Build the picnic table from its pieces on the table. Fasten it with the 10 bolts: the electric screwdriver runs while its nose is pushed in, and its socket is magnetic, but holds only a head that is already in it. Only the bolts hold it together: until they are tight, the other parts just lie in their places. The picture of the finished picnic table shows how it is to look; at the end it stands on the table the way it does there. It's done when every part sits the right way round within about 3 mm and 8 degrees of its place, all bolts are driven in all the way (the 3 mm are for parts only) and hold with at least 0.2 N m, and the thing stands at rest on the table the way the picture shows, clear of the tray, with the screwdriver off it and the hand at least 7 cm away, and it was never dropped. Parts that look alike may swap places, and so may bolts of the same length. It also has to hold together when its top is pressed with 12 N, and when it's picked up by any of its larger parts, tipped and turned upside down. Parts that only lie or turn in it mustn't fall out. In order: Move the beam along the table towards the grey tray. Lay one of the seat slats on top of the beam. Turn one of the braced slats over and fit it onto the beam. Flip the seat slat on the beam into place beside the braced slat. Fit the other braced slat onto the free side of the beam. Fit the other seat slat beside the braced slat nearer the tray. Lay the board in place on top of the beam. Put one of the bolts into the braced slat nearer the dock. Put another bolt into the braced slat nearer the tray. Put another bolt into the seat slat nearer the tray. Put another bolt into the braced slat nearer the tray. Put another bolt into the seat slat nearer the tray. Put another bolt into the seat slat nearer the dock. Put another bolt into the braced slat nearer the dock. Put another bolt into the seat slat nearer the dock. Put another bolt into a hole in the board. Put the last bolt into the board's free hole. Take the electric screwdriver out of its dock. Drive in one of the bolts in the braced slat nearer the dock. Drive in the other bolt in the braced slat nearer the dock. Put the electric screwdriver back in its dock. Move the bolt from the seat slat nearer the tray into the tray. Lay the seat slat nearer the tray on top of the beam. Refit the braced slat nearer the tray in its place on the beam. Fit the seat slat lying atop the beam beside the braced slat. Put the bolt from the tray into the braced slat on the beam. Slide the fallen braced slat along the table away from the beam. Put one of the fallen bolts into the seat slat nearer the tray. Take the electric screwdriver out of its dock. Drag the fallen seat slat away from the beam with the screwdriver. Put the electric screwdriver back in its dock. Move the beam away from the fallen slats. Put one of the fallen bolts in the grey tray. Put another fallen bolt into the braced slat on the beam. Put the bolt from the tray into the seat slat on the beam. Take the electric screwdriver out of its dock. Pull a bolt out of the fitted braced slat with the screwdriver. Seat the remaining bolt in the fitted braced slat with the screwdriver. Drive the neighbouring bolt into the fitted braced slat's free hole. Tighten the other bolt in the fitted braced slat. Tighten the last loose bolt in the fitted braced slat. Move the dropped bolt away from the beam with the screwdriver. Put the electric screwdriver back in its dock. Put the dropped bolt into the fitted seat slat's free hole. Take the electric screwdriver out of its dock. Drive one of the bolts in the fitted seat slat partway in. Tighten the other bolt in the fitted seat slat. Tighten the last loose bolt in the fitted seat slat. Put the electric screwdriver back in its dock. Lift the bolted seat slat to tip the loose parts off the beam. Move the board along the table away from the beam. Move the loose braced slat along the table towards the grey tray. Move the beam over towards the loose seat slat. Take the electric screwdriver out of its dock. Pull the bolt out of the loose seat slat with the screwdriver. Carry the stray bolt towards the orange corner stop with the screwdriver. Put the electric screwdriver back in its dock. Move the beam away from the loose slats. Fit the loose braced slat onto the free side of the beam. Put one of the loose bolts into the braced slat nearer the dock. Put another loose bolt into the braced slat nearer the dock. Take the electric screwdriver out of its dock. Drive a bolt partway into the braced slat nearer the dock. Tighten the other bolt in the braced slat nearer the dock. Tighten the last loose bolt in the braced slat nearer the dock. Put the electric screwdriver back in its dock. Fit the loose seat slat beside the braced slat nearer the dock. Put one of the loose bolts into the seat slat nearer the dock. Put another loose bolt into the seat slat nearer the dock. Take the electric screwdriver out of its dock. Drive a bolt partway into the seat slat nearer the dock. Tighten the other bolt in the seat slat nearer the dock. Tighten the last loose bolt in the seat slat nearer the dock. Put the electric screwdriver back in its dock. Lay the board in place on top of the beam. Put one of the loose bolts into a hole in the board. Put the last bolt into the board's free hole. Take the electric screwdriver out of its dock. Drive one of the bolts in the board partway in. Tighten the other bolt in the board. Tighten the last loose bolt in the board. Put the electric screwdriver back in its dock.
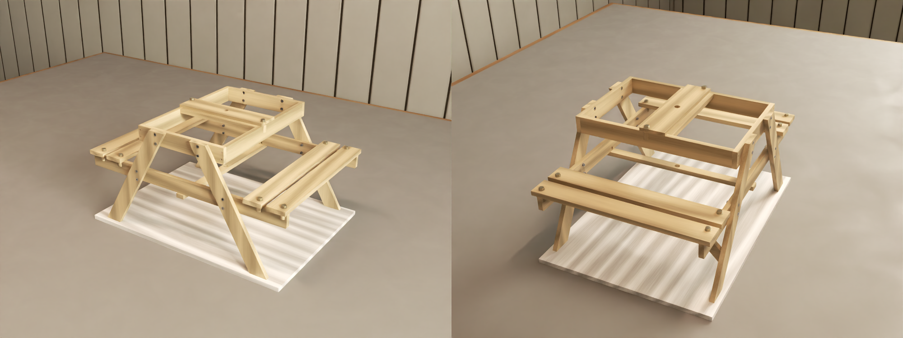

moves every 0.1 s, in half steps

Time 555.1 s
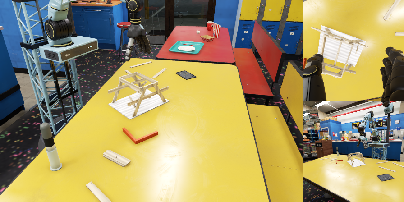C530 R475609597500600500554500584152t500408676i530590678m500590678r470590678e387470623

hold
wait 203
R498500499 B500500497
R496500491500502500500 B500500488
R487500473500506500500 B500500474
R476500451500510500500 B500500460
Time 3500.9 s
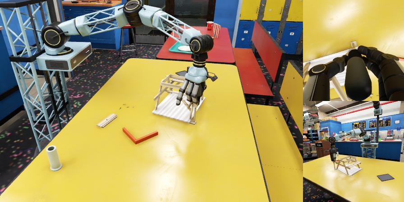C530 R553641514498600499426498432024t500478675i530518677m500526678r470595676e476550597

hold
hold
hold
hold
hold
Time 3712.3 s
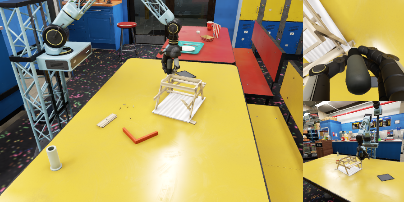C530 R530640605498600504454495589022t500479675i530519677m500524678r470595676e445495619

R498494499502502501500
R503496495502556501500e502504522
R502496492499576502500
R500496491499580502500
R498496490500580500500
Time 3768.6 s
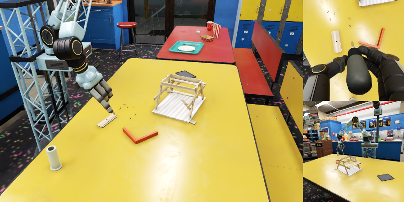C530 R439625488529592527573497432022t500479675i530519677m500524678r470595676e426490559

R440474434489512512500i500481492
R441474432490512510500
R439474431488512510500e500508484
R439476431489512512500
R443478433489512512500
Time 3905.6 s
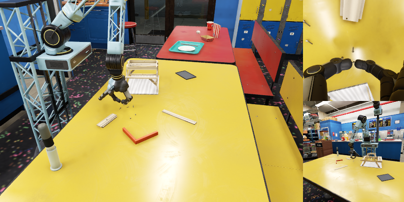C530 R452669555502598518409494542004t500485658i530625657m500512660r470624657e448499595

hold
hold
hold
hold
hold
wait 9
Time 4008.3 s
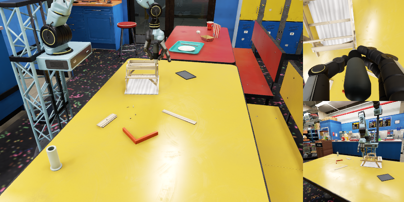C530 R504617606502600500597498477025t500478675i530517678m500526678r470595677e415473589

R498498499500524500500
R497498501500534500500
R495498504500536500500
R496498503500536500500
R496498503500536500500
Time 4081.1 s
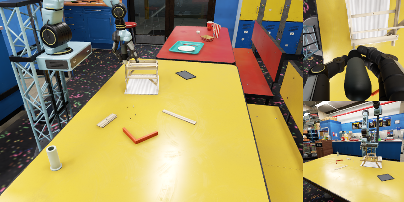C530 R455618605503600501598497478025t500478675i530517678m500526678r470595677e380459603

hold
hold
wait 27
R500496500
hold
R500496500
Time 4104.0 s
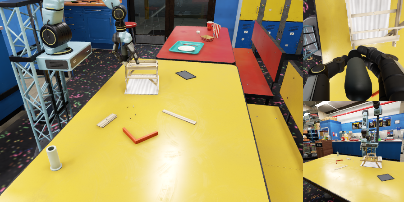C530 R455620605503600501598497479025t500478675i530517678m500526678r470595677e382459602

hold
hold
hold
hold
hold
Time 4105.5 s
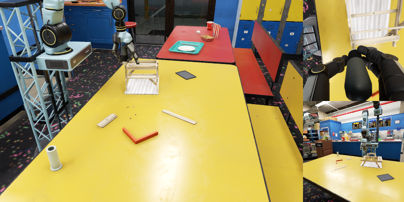C530 R455620605503600501598497479025t500478675i530517678m500526678r470595677e382459602

hold
hold
hold
hold
hold
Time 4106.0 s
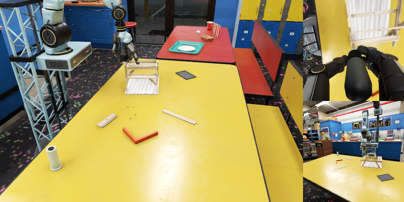C530 R455620605503600501598497479025t500478675i530517678m500526678r470595677e382459602

hold
hold
hold
hold
hold
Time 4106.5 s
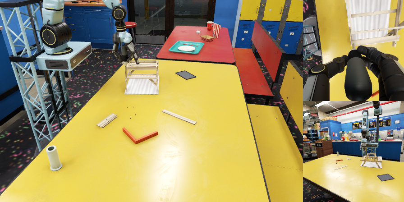C530 R455620605503600501598497479025t500478675i530517678m500526678r470595677e382459602

hold
hold
hold
hold
hold
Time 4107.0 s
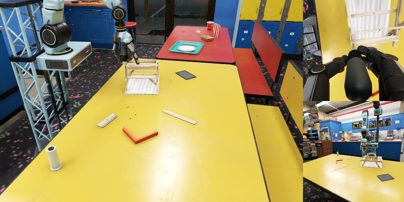C530 R455620605503600501598497479025t500478675i530517678m500526678r470595677e382459602

hold
hold
R499500502
R501496507495500502500
R503498520484500505500
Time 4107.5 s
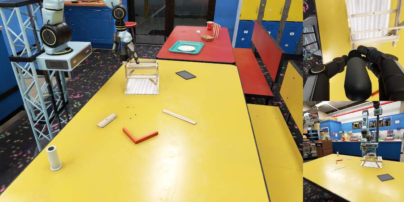C530 R455619605503600500598497479025t500478675i530518678m500526678r470595677e382459602

R507502533474500506500
R508506540469500506500
R507508542467500507500
R511510542464500508500
R511512542465500506500
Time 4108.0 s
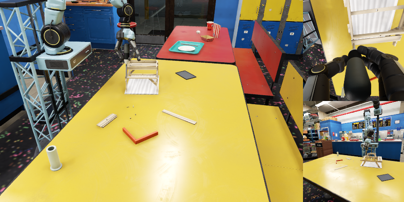C530 R457620614497596472598497480025t500478675i530518678m500526678r470595677e393462610

R506506526478500504500
R501496507
R498488492503500499500
R498482490508500498500
R497486494
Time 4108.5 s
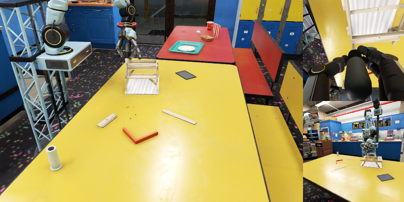C530 R458619617496594465598497480025t500478675i530518678m500526678r470595677e395463613

hold
hold
hold
hold
hold
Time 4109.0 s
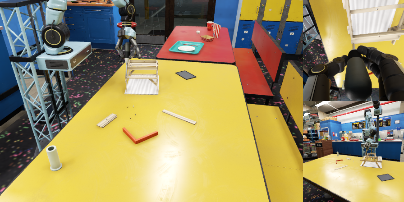C530 R457618616496594466598497480025t500478675i530518678m500526678r470595677e394462612

hold
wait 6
R500496500
R505492498503500499500
R515488497504500500500
R532486492507500499500
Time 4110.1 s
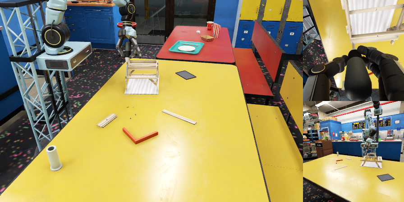C530 R458617616496594467598497480025t500478675i530518678m500526678r470595677e393462612

R550484486511500497500
R569486480516502495500
R580488477518502496500
R586490476518500496500
R587490476519500494500
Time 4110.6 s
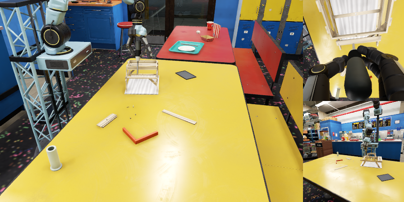C530 R475614612498598479598498478025t500478675i530518678m500526678r470595677e399464606

R586490476522502493500
R586492476522502493500
R580498477519500494500
R569502480514500494500
R550508486512502495500i500480491
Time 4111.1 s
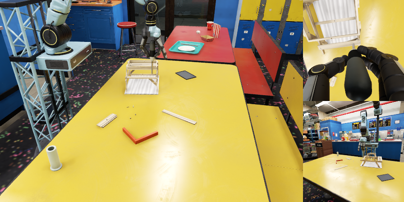C530 R500613606502600498597498477025t500478675i530518678m500526678r470595677e411469597

R531512494
R513512498504500497500
R504506502
R497502501
hold
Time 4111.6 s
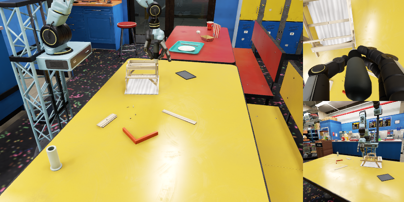C530 R504616605503600501597497477025t500478675i530518678m500526678r470595677e414472594

R500498500
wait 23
R500498500
R501502503
hold
hold
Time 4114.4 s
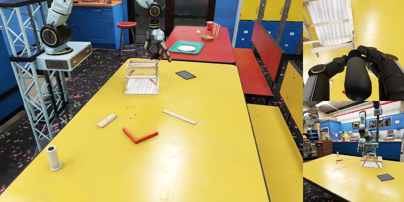C530 R504617605504600501597497477025t500478675i530518678m500526678r470595677e415472594

hold
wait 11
R498500499
R498502499
R498502499
R500502500
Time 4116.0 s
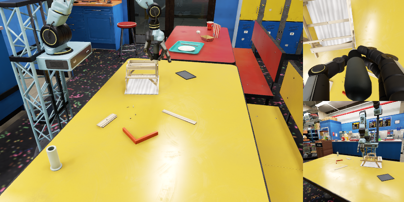C530 R504618605504600501597497477025t500478675i530518678m500526678r470595677e415472594

hold
R500500500500510500500
R497500501500526500500
R495500502500536500500
R495498502500538500500e498500508
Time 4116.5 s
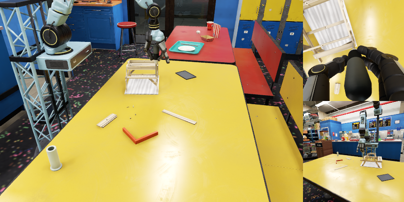C530 R503618605504600501591497458025t500478675i530518678m500526678r470595677e415472596

R496498503500536500500
R497498501500536500500
R496498503500536500500
R497498505500534500500
R499496502500514500500
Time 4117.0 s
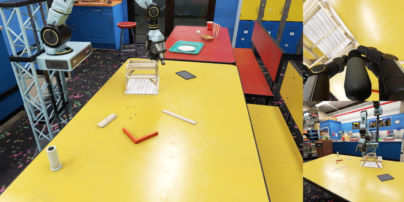C530 R503618606503600499574497432025t500478675i530518678m500526678r470595677e415471600

R500496500500484500500
R502496496500468500500
R504496497500464500500
R504496497500462500500
R502496496500462500500
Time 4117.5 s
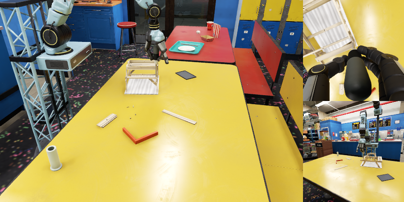C530 R503618606503600500588497453025t500478675i530518678m500526678r470595677e415472597

R502496496500464500500
R502496496503464499500
R504498497503464499500
R504496497500464500500
R503496499500464500500
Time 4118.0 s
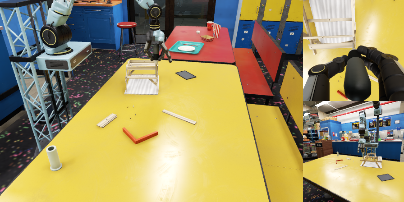C530 R504618605503600502599497486025t500478675i530518678m500526678r470595677e416473593

R503496499500464500500
R504496497500464500500
R504496500500464500500
R504496500500464500500
R503496499503464499500
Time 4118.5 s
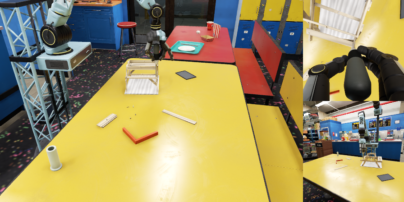C530 R505618605502600502597497524025t500478675i530518678m500526678r470595677e417474589

R500496500503486499500
R497496501500516500500
R495496502500532500500
R496496500500536500500
R496496500500538500500
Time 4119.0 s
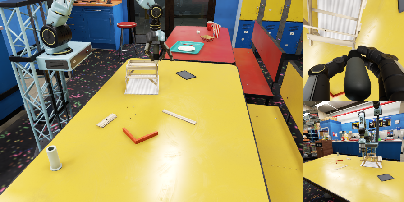C530 R505618605503600502600497506025t500478675i530518678m500526678r470595677e416473590

R496496503500538500500
R496496503500538500500
R496496500500536500500
R496496500500524500500
R498496499500510500500
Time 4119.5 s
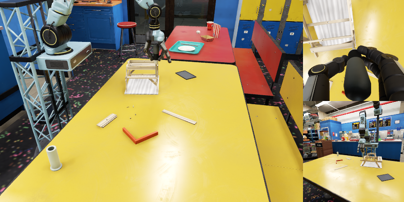C530 R504618605503600501597497477025t500478675i530518678m500526678r470595677e416472594

hold
hold
hold
hold
hold
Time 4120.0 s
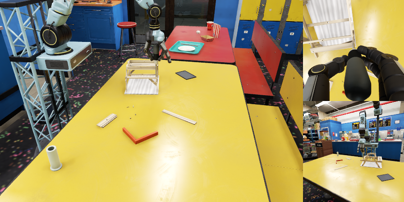C530 R504618605503600501597497477025t500478675i530518678m500526678r470595677e416472594

hold
hold
hold
hold
hold
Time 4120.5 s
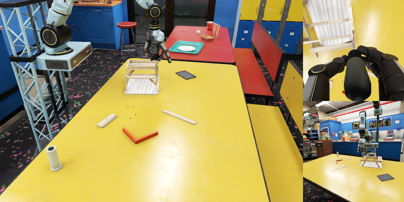C530 R504618605503600501597497477025t500478675i530518678m500526678r470595677e416472594

hold
hold
hold
hold
hold
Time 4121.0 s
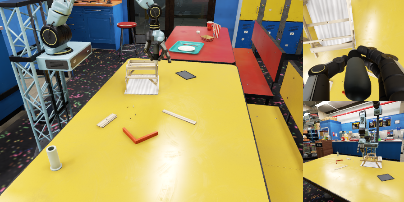C530 R504618605503600501597497477025t500478675i530518678m500526678r470595677e416472594

hold
hold
R500500500
R500504500
R498508499
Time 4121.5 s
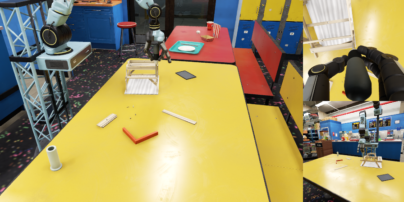C530 R504618605503600501597497477025t500478675i530518678m500526678r470595677e416473594

hold
hold
R499506502
hold
hold
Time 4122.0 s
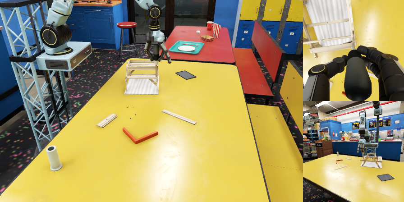C530 R504619605503600501597497477024t500478675i530518678m500526678r470595677e416473594

R498506499
hold
hold
hold
R498506499
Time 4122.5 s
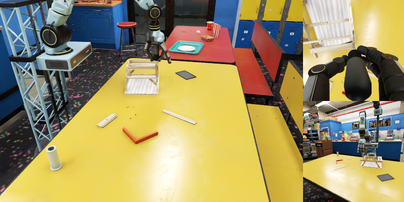C530 R504619605503600501597497477024t500478675i530518678m500526678r470595677e416473594

R498508499
hold
hold
hold
hold
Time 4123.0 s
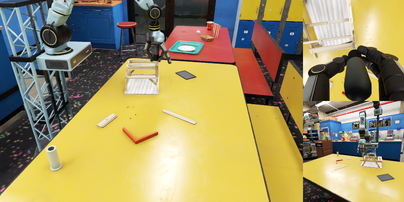C530 R504619605503600501597497477024t500478675i530518678m500526678r470595677e416473594

hold
R500508500
hold
hold
hold
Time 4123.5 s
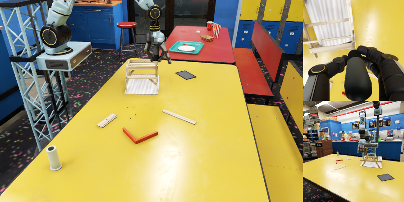C530 R504620605503600501597497477024t500478675i530518678m500526678r470595677e417473594

R497506501
hold
hold
hold
R498508499
